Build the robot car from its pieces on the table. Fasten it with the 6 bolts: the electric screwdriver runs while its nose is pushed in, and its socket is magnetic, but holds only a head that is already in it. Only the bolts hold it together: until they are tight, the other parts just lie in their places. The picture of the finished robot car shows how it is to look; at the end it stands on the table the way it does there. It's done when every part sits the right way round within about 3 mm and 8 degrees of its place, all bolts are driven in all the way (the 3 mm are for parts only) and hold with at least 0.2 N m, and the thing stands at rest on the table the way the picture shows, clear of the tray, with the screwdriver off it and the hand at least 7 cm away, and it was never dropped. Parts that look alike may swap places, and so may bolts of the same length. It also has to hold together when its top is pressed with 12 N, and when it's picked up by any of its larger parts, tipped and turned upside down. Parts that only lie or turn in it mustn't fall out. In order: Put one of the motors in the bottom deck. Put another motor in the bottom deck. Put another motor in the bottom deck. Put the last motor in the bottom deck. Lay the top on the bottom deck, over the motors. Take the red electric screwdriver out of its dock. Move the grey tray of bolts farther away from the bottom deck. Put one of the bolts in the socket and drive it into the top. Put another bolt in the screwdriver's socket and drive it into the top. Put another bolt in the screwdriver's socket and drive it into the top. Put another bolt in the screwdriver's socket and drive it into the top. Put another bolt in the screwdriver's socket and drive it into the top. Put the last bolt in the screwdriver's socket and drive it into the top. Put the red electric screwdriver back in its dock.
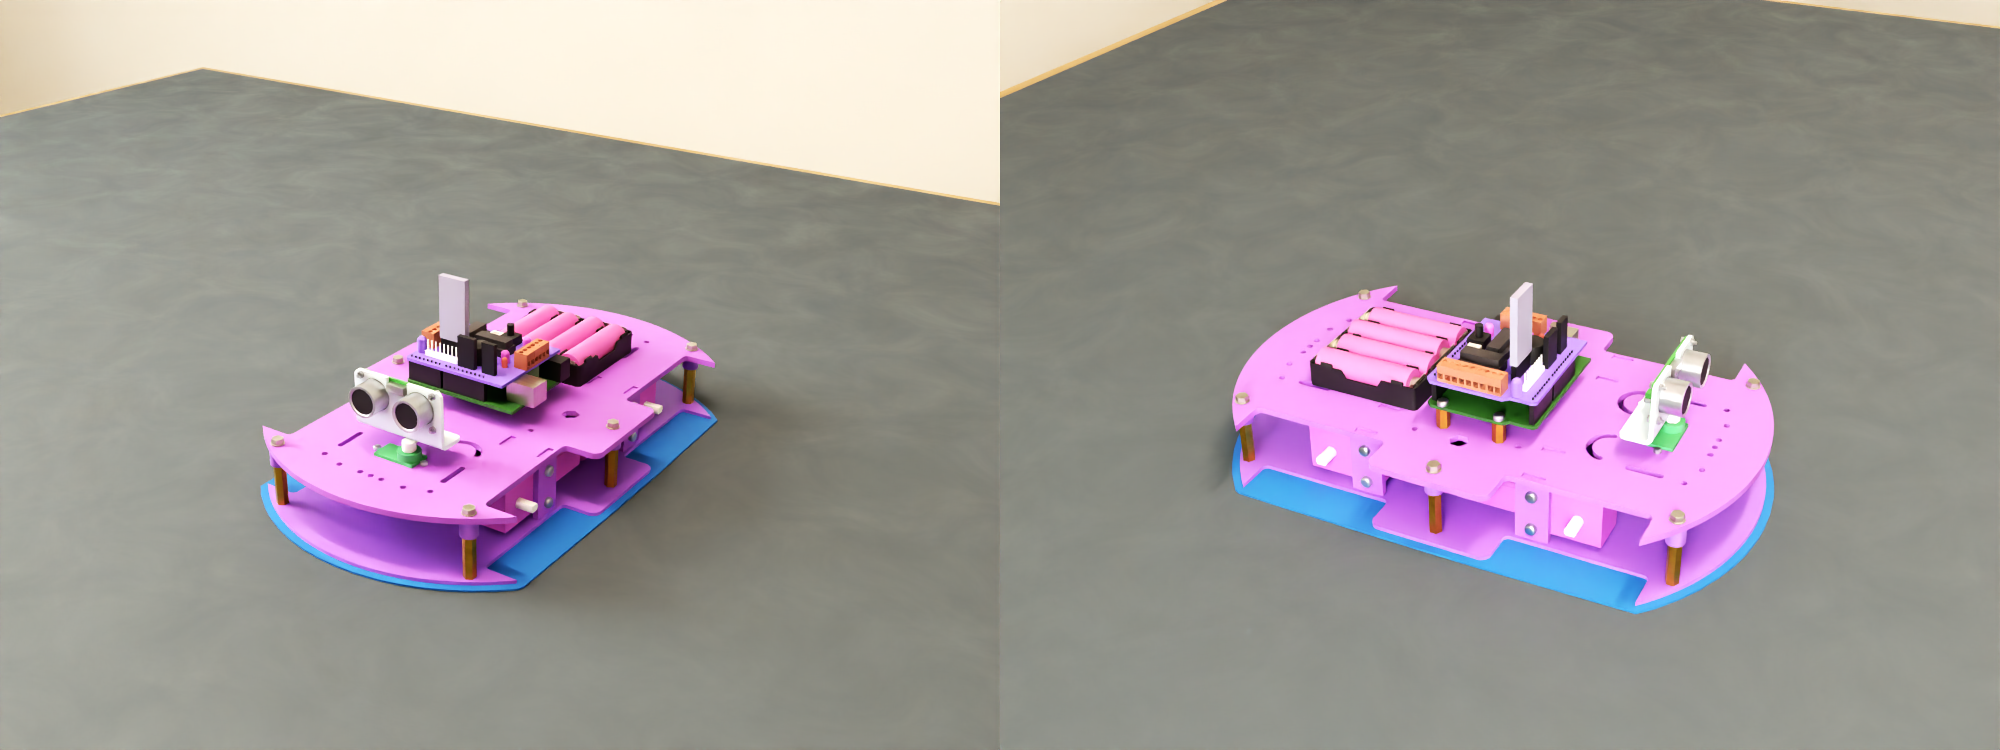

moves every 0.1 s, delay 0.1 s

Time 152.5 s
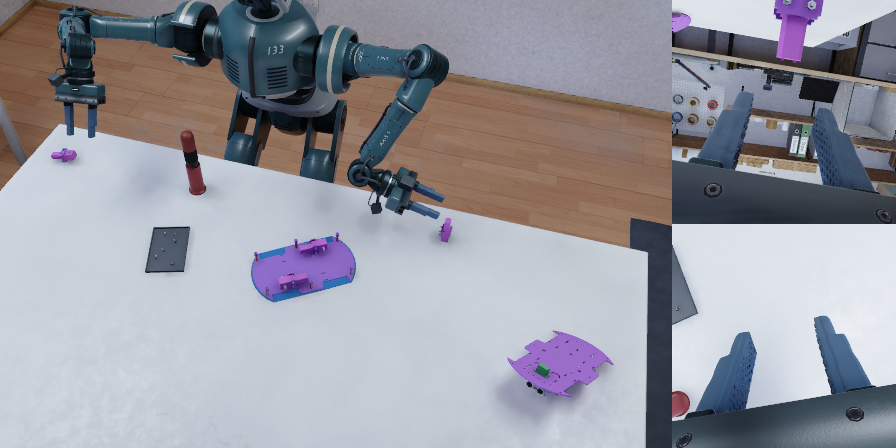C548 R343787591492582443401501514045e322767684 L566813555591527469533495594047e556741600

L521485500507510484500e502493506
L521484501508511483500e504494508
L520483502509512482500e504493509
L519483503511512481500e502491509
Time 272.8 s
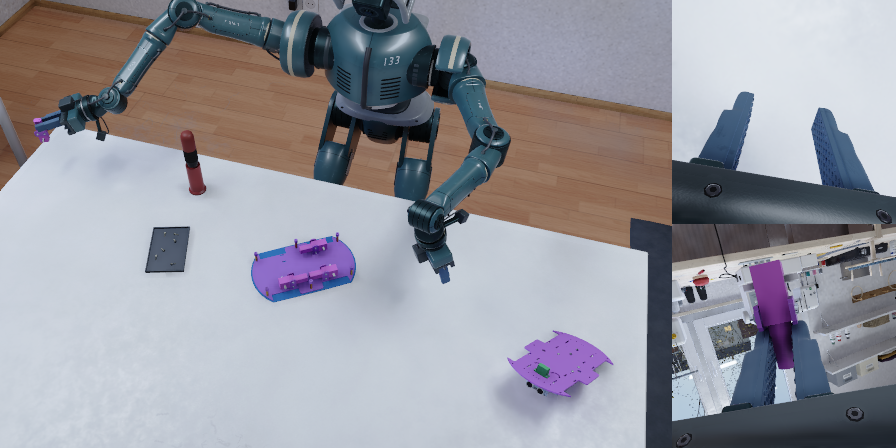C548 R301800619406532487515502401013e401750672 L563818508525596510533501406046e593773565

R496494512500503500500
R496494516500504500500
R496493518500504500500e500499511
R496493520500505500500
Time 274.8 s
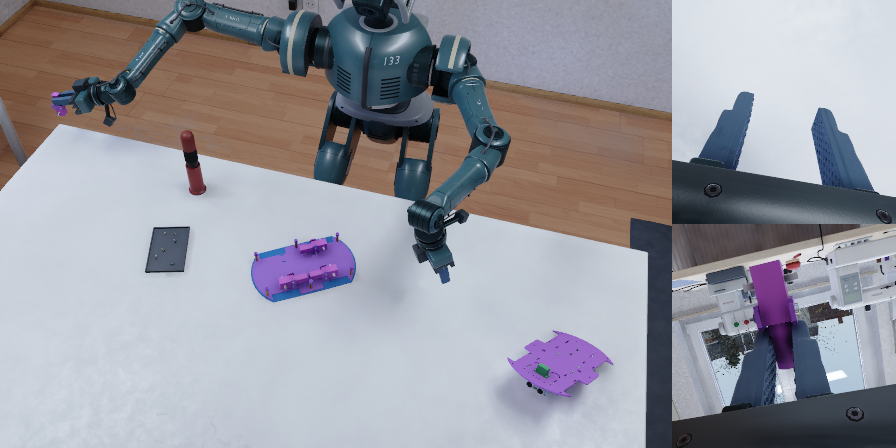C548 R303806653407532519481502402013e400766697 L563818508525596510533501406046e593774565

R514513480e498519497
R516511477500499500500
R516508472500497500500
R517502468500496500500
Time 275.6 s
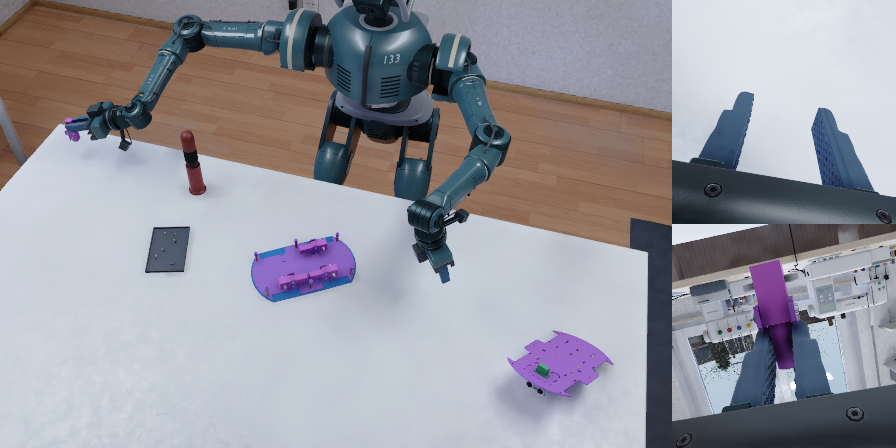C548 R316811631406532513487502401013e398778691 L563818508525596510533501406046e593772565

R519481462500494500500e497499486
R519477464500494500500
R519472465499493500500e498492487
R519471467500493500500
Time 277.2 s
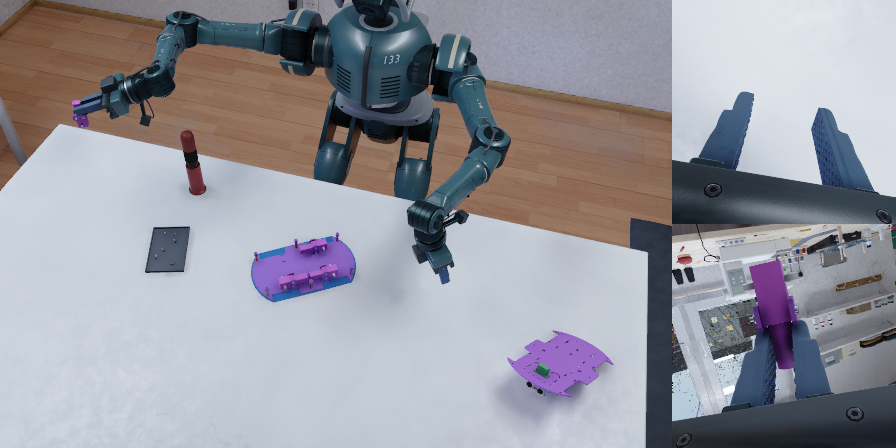C548 R344763592406532487514502401013e398763674 L563818508525596510533501406046e593774565

R510473501e503486500
R509476501
R508479502500500500500e503487500
R506482502
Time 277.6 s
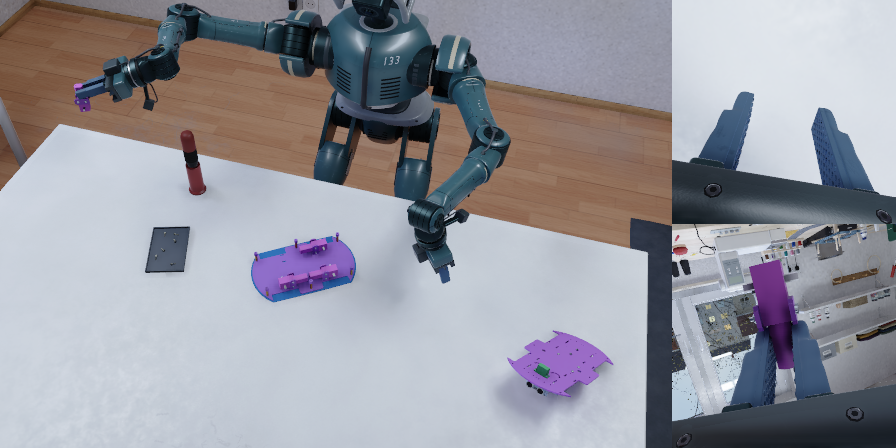C548 R349751592406531486515501401013e399757673 L563818508525596510533501406046e593774565

R505483503
R505486503e502492501
R504489502
R503492502
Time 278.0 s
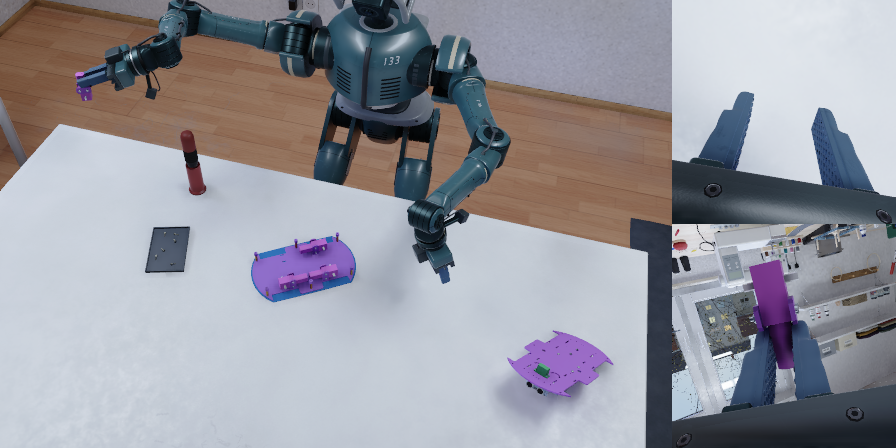C548 R351744593406532486515502401013e400753673 L563818508525596510533501406046e593774565

R502495501
hold
hold
hold
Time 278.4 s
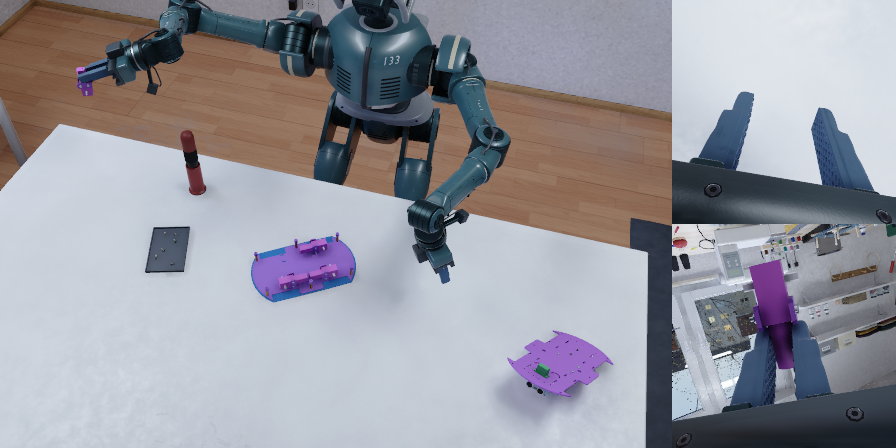C548 R352742593406532486515502401013e400752673 L563818508525596510533501406046e593774565

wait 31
R503502499498501499500
R513508495493503496500
R523515490486505492500
R532523485480508489500e504493483
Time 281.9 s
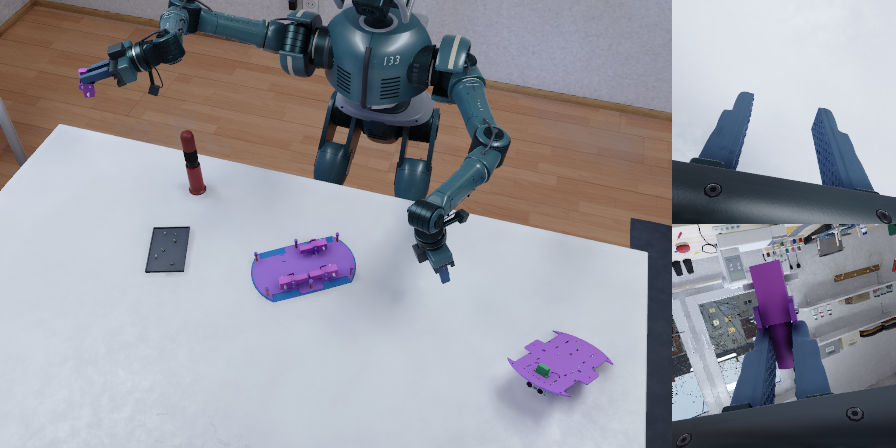C548 R354743593407533487513497401013e400752672 L563818508525596510533501406046e593774565

R538528482476510487500
R541529481474511486500
R542528481474512485500
R543527480474513485500
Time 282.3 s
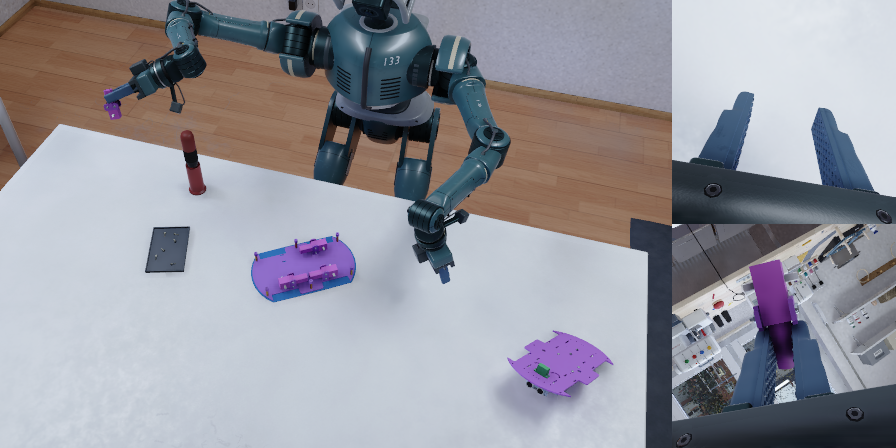C548 R369754586411544486497463407013e402750664 L563818508525596510533501406046e593774565

R543527478474514486500
R543528479475514486500e509500471
R544529480476515486500
R544528480476516486500e513493473
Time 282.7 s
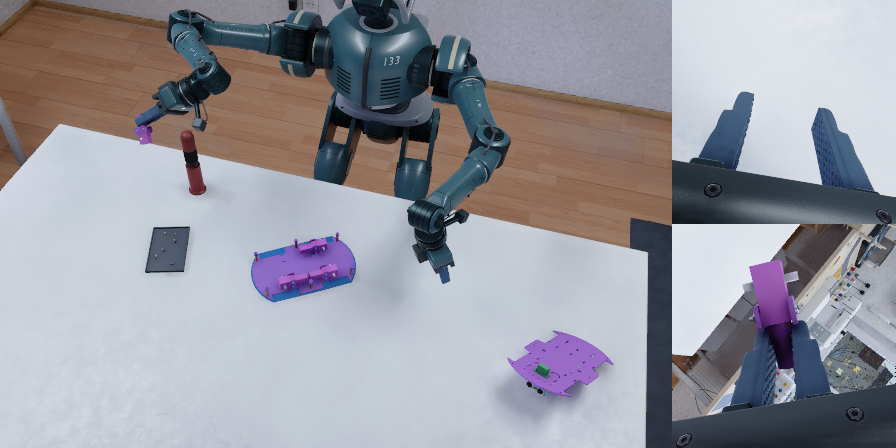C548 R387766578419556484470436430013e405751652 L563818508525596510533501406046e593774565

R543529480477517486500e517486474
R543527480477518486500e520484475
R543527481478519486500e521488475
R543527480478520486500e521490475
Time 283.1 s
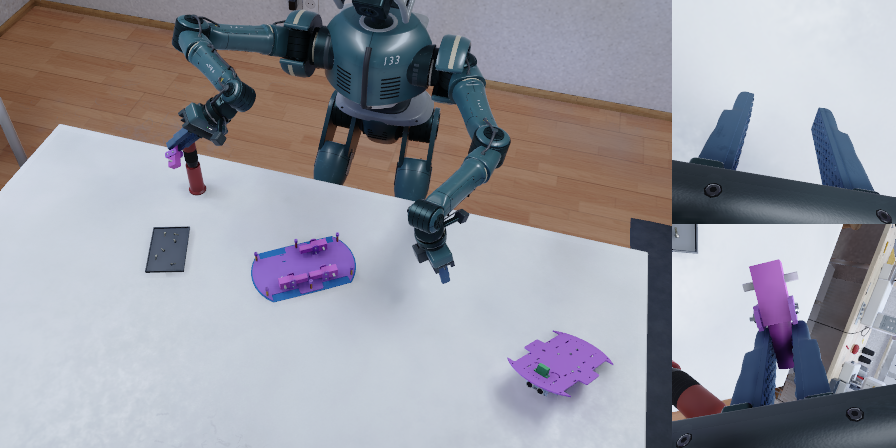C548 R406779570426565482443426465013e411746640 L563818508525596510533501406046e593774565

R543527480479521486500e521496473
R543527480480521486500
R543527480481522486500
R544527481482523486500
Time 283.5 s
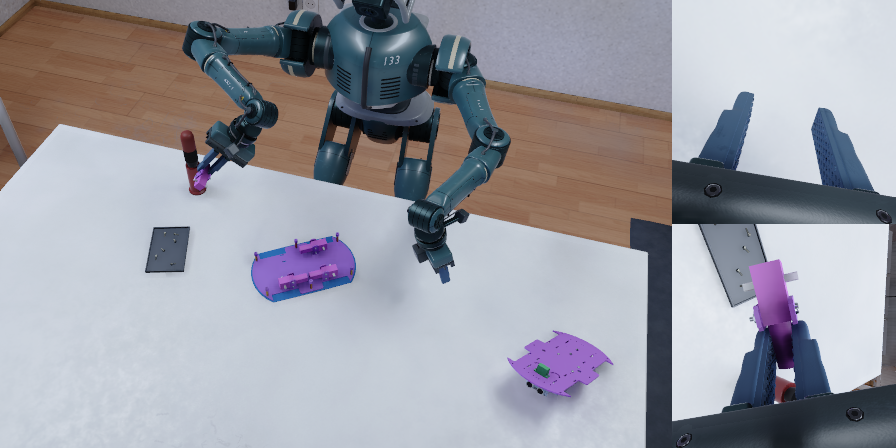C548 R425791561434573482425434507013e420745628 L563818508525596510533501406046e593774565

R544526481482523487500e521513475
R544526481483523487500
R544526480484524487500
R545527480485525487500
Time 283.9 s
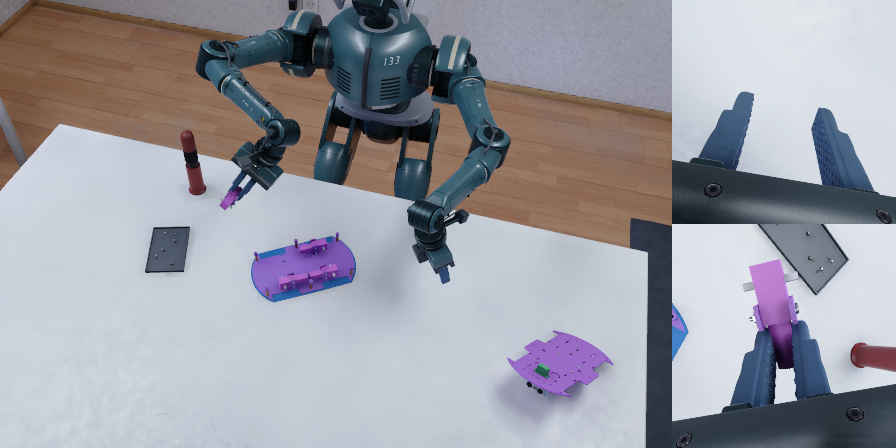C548 R444803552443580483424456548013e429751617 L563818508525596510533501406046e593774565

R545528481486526487500e527518478
R543527482487526487500
R540526482488525488500
R535523484489522490500
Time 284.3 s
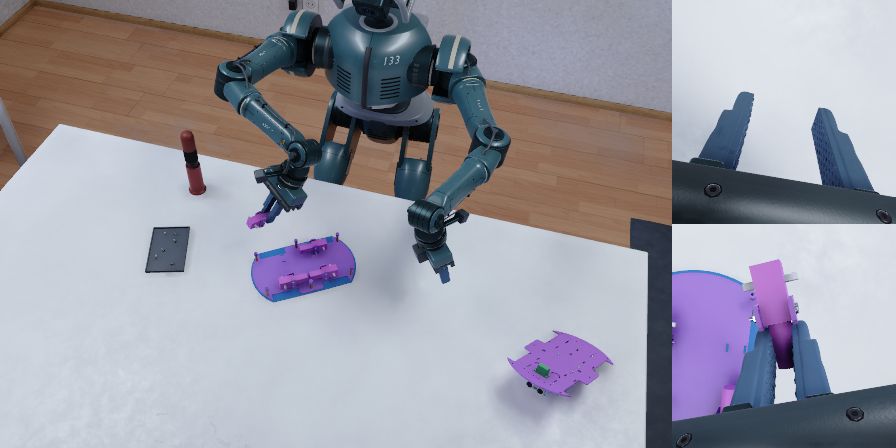C548 R463814543453587486443482580013e441759607 L563818508525596510533501406046e593774565

R528518486491517492500
R519512490494512494500
R512507494496507496500
R505503497498503498500
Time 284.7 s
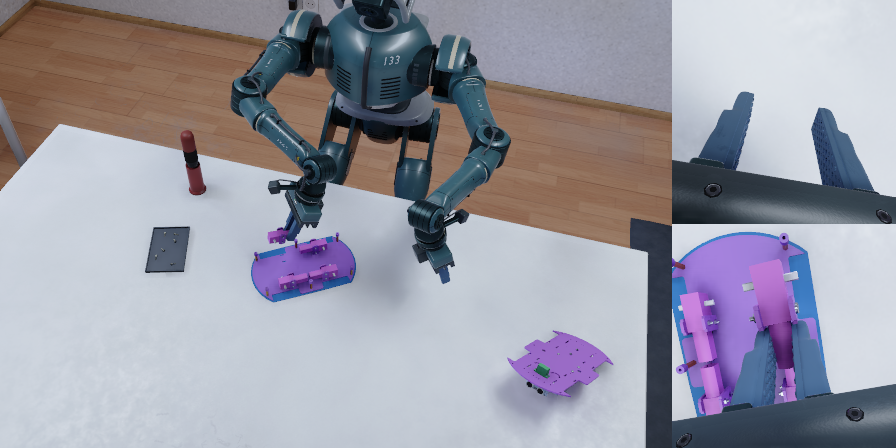C548 R476822537460591487465498594013e449766602 L563818508525596510533501406046e593774565

hold
hold
hold
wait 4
Re498512500
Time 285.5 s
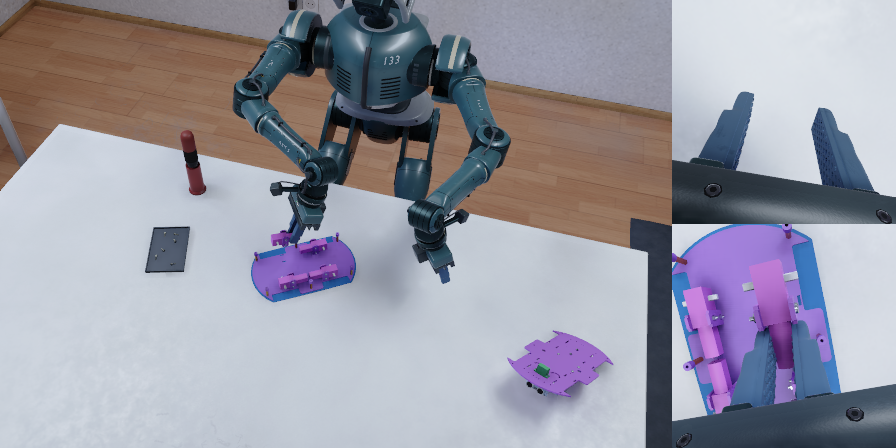C548 R477823536461591486467501595013e450767602 L563818508525596510533501406046e593774565

Re498523499
Re499527499
R500500500e501525499
Re503525500 Le500497500
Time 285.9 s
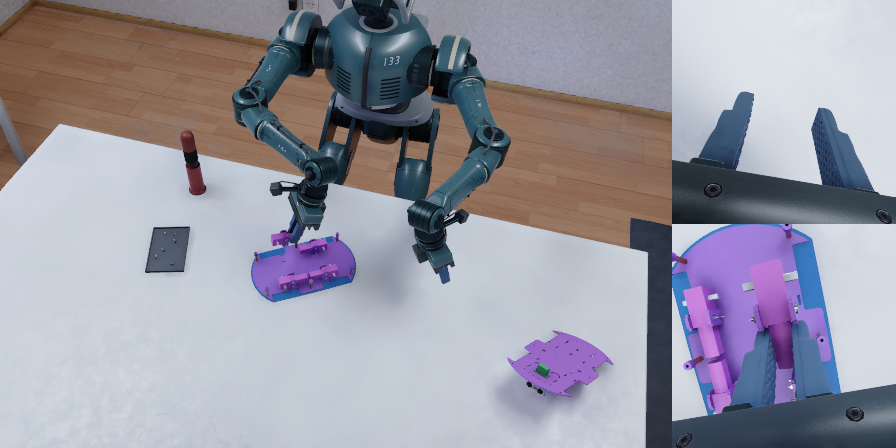C548 R477823536461591486467501594013e449774602 L563818508525596510533501406046e593774565

Re505525500
Re507523501
Re508525501
Re507518501
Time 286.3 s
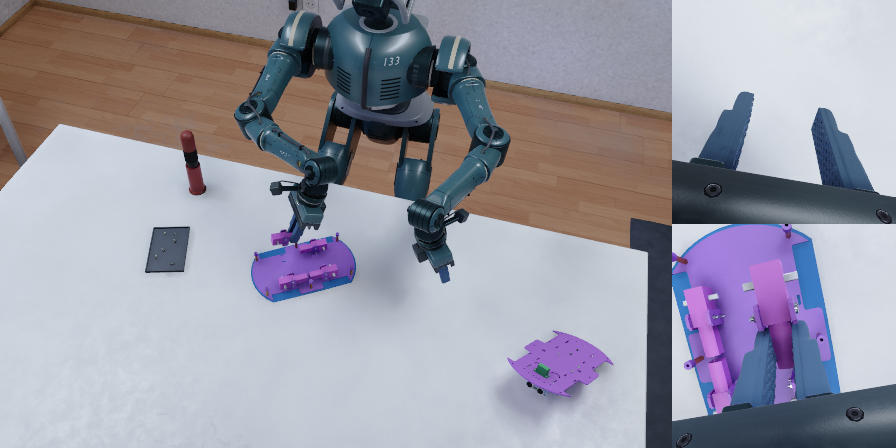C548 R477823536461591486467501594013e451785602 L563818508525596510533501406046e593773565

hold
hold
hold
hold
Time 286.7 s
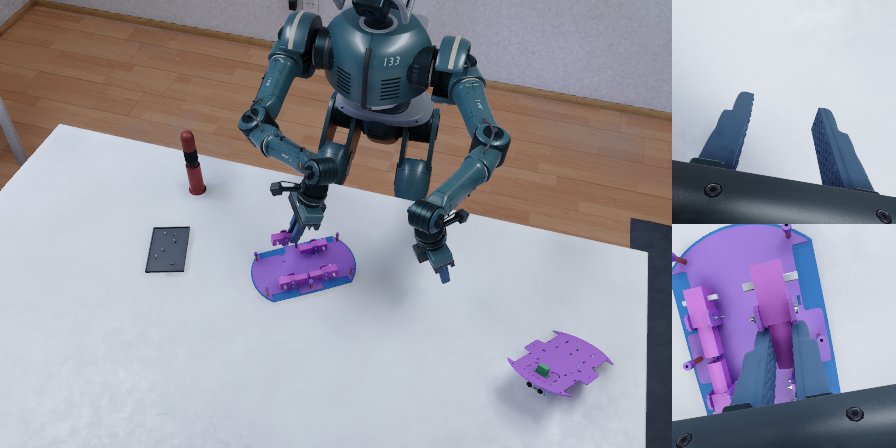C548 R477823536461591486467501594013e453789602 L563818508525596510533501406046e593773565

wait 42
R499506500
R497517500
R496526500
R497530500
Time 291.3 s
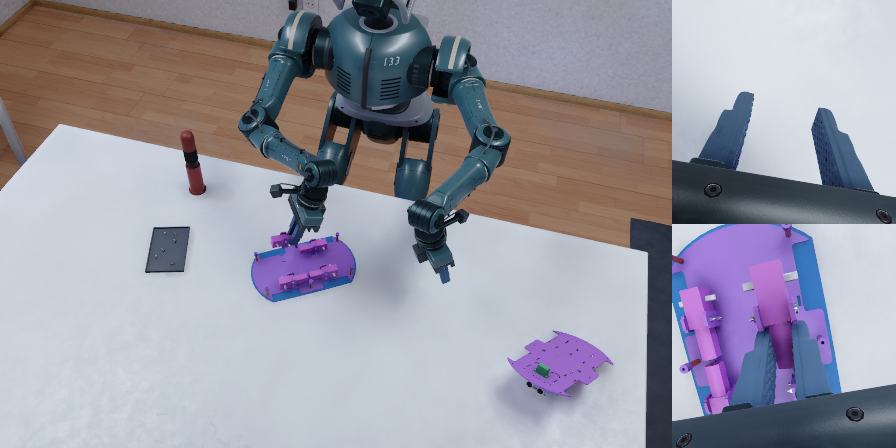C548 R477826536461591486467501594013e453791602 L563818508525596510533501406046e593773565

R497526500
R497519501
R498510501
R499504500
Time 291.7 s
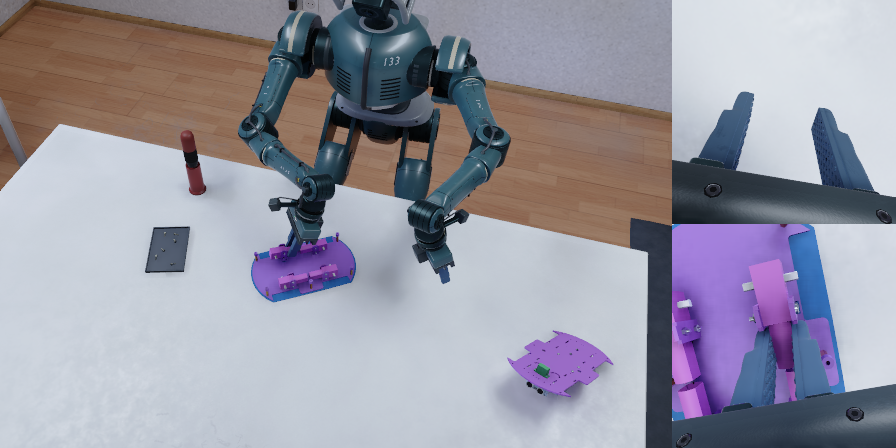C548 R475837536461591486467500594013e452796604 L563818508525596510533501406046e593773565

hold
hold
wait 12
R500501500
R501502501
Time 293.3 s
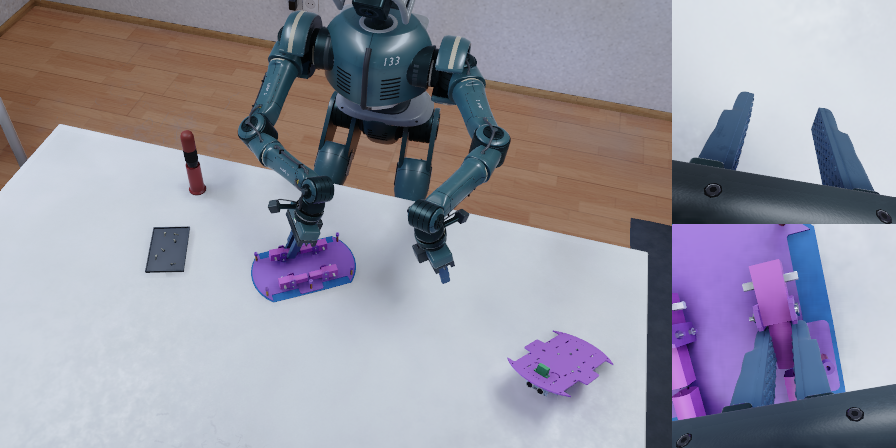C548 R475838536461591486467501594013e452797604 L563818508525596510533501406046e593773565

R501503501
R500503500
R500503500
R500503500
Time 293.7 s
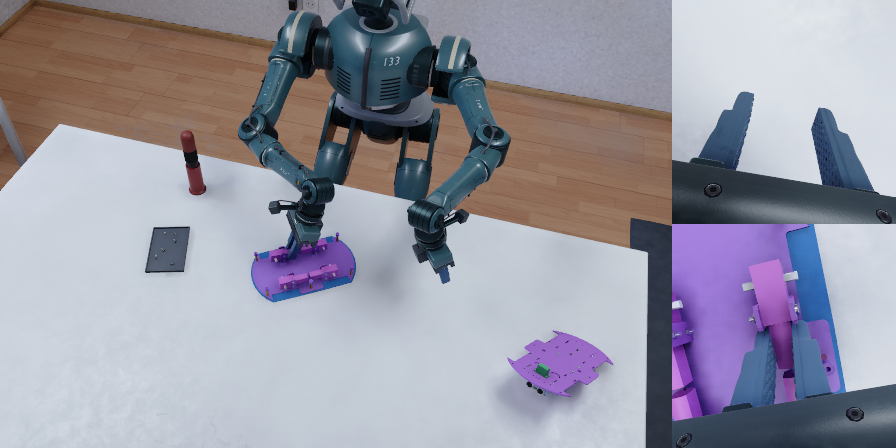C548 R475839536461591486467501594013e452798604 L563818508525596510533501406046e593773565

R500500500
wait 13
R501501500
R501502500
R501502501
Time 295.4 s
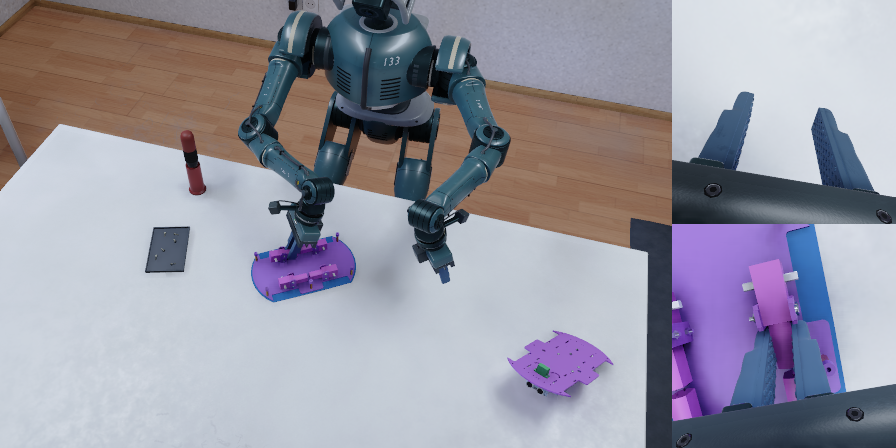C548 R475839536461591486467501595013e452798604 L563818508525596510533501406046e593773565

R501502502500500500500
hold
R500502502
R499502502
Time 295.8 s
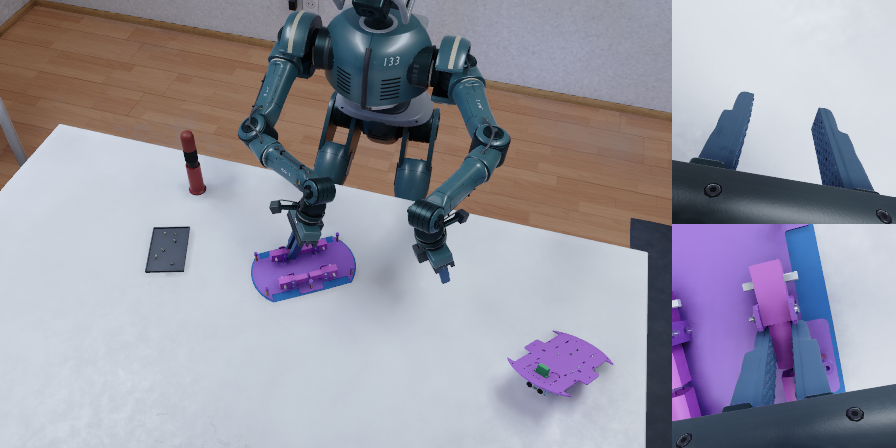C548 R475839537460591485467501595013e452798604 L563818508525596510533501406046e593773565

R499502503
hold
R500501503
hold
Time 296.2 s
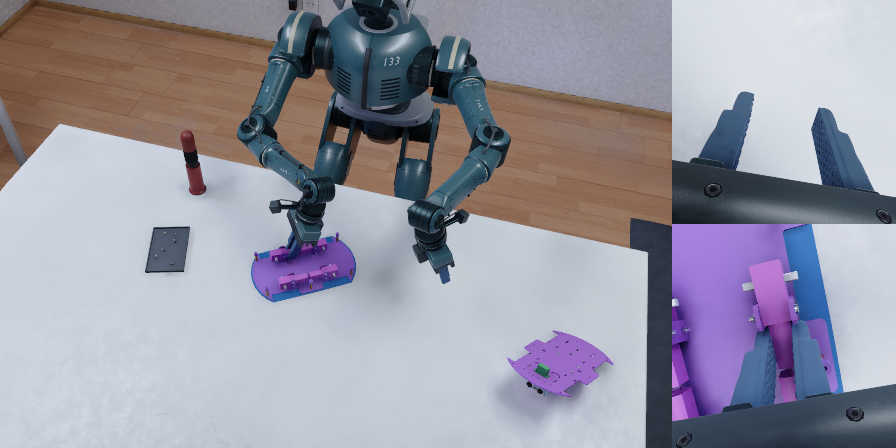C548 R475839537461591485467501594013e451798605 L563818508525596510533501406046e593773565

R501502503
R502502502
hold
R503502502
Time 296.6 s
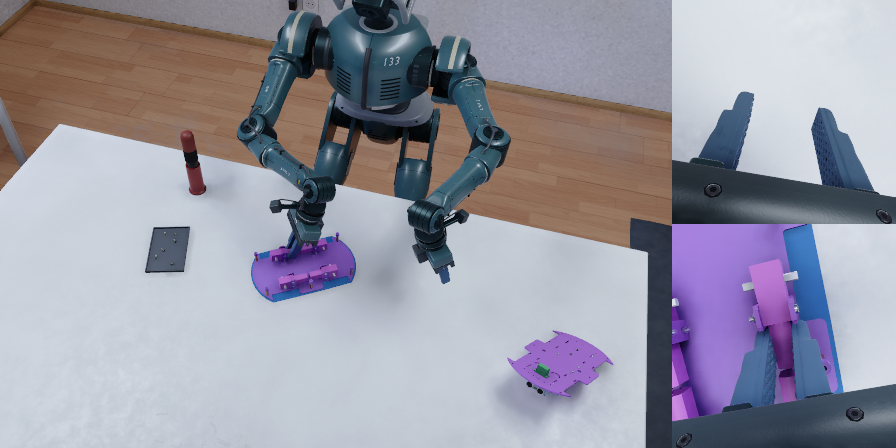C548 R475839537460590485467502594013e451799605 L563818508525596510533501406046e593773565

hold
R504501502502501498500
R503501502502501496500
R503501502502500495500
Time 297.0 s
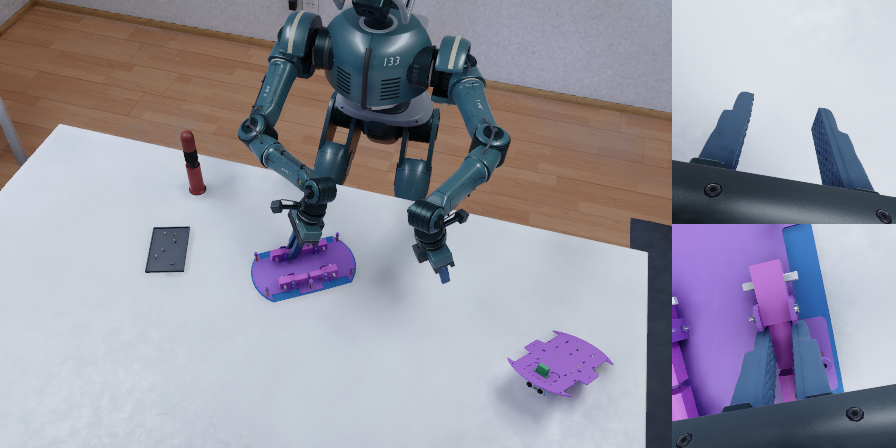C548 R476839537460591486468501595013e452798605 L563818508525596510533501406046e593773565

R503502502502500494500
R503502502503500494500
R502502502503500495500
R502502502502500495500
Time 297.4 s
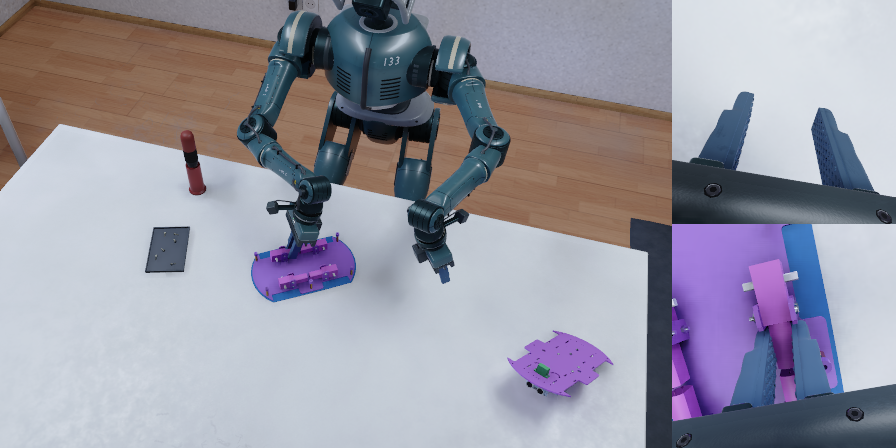C548 R476839537466593487468501595013e451798605 L563818508525596510533501406046e593773565

hold
R502502501501500499500
R501502501
R500502501501500500500
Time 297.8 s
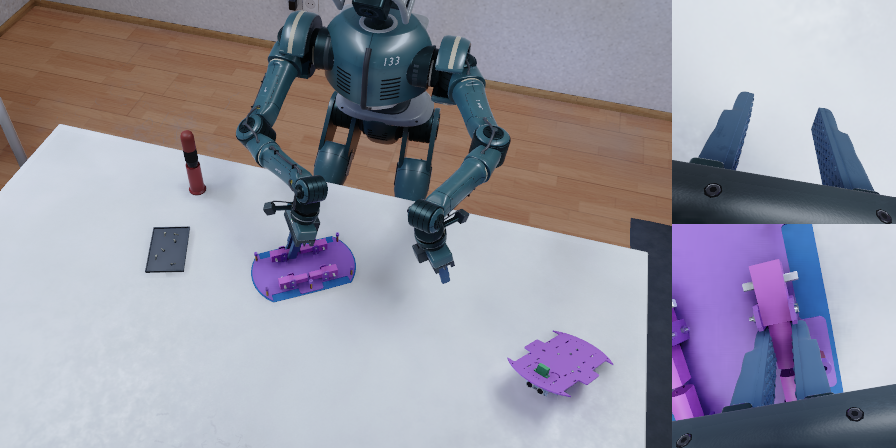C548 R475839537469594488468502595013e450799605 L563818508525596510533501406046e593773565

R499502500
R498502500
R497502500
hold
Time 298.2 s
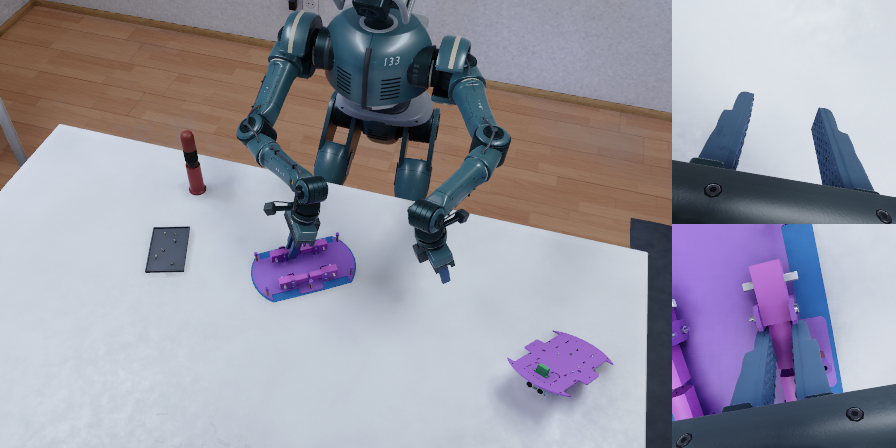C548 R475839537469594488468501595013e450798605 L563818508525596510533501406046e593773565

R498501500
R499501500
R500502500
hold
hold
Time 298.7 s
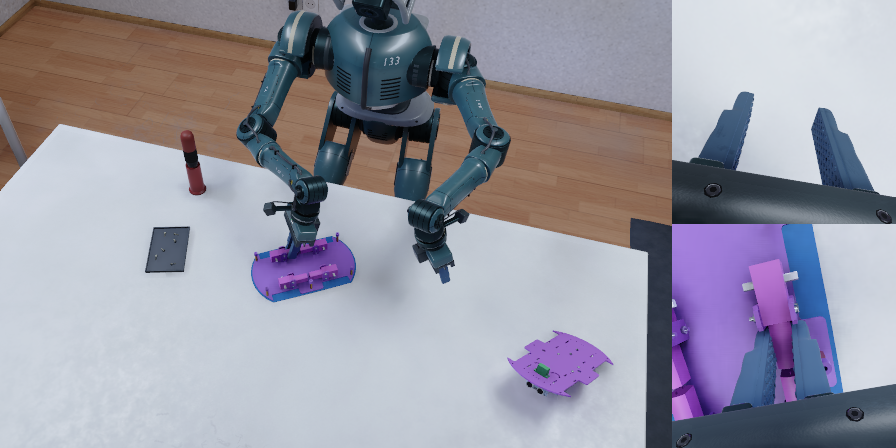C548 R475839537468594488468501595013e451798605 L563818508525596510533501406046e593773565

hold
hold
Re542548509
hold
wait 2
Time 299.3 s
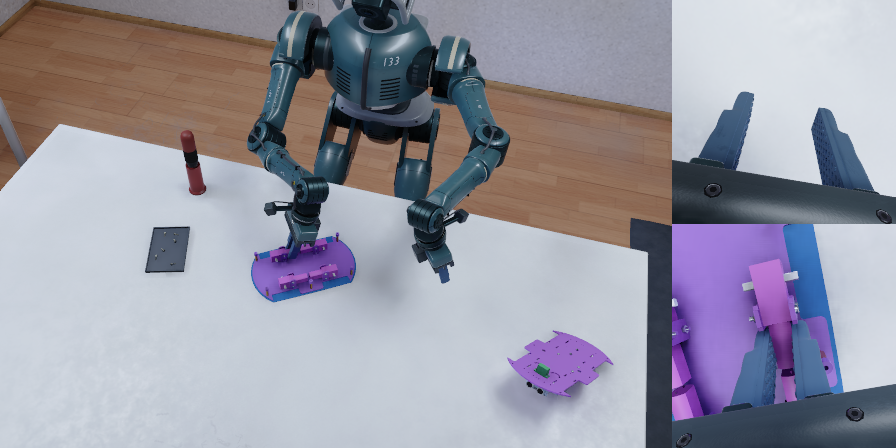C548 R476839537468594489468501595013e459808606 L563818508525596510533501406046e593774565

hold
hold
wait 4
R500502500500500500515
R499502500500500500510
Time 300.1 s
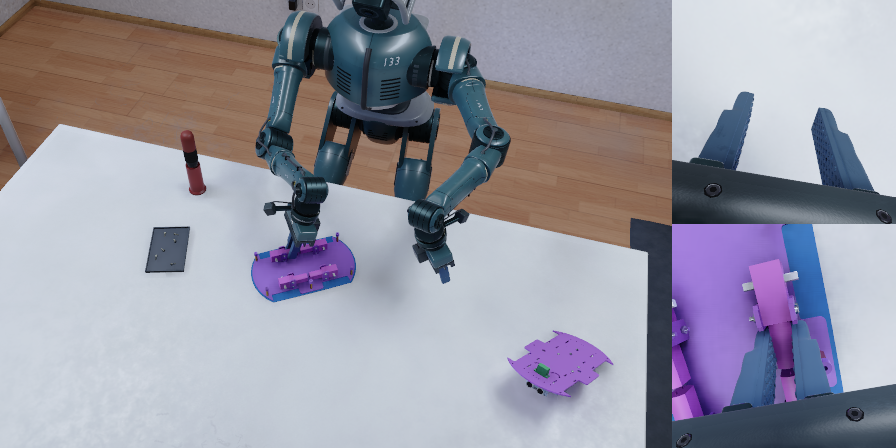C548 R475839537468594488468501595013e461810607 L563818508525596510533501406046e593773565

R499501500
hold
hold
R502493500
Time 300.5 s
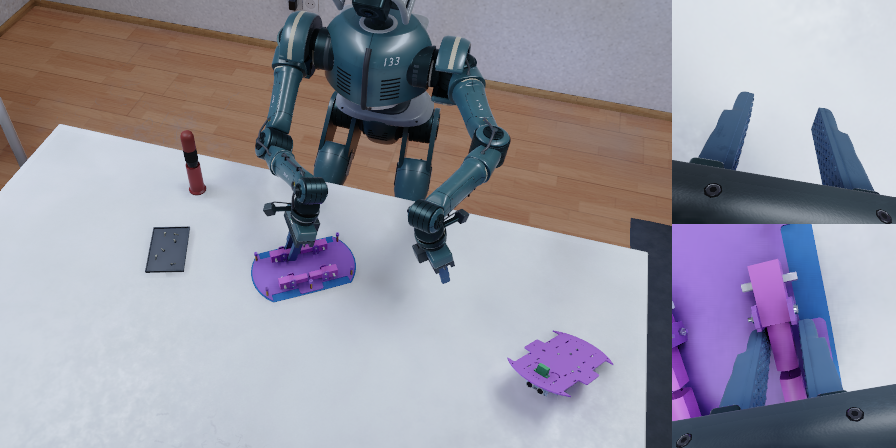C548 R475839537468594488468501595023e461811607 L563818508525596510533501406046e593773565

R505484501e499491496
R506475502e490479493
R504472502500500500522e482470491
R502472502e482467492
